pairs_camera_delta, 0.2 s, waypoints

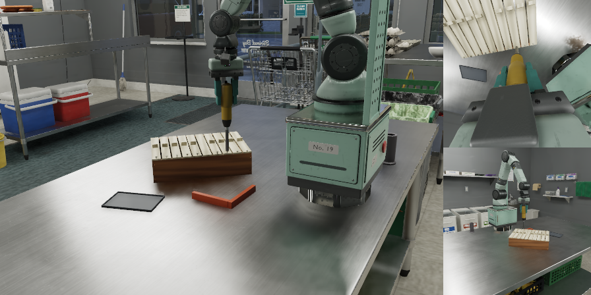R 14 -142 1292, 2 95 32, 99 -7 15, 37. Camera 513, -3 -95 -31

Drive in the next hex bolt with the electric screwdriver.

position x=+0 y=+3 z=+2 rotation rx=-0.1 ry=+0.3 rz=-1.2 grip=-37
